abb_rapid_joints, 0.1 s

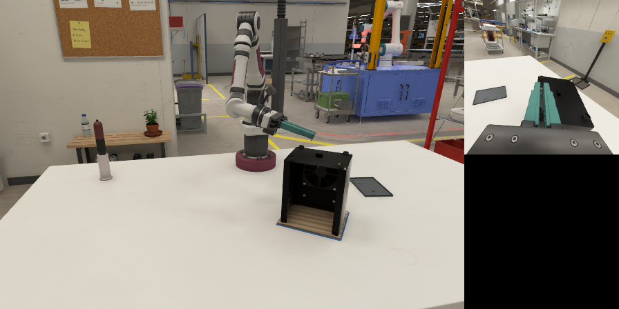R joints 29 25 131 66 87 -3, 398 46 244, 58 78 -25, 81 -59 4, 6. Camera 1206 -345 497, -92 19 -34, 20 98 -1
MoveAbsJ [29.2,25.1,131.2,65.6,87.5,-3.4], vmax, fine, tool0;
g_MoveTo 6.1;

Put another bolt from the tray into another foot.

MoveAbsJ [34.3,35.0,123.2,63.1,98.4,-9.2], vmax, fine, tool0;
g_MoveTo 0.1;
